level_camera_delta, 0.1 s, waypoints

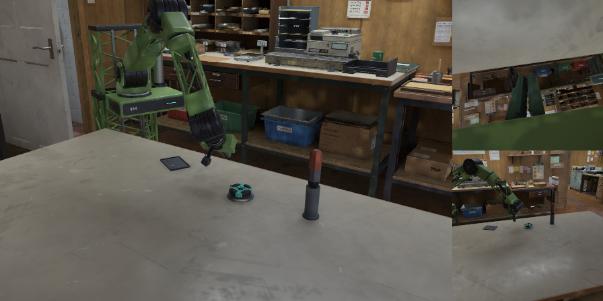R 7 534 1376, 27 67 69, -93 1 36, 6. Base. Camera 599, 0 35 94, 100 0 0

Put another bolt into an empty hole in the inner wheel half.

R507499476478498505494 B501500499
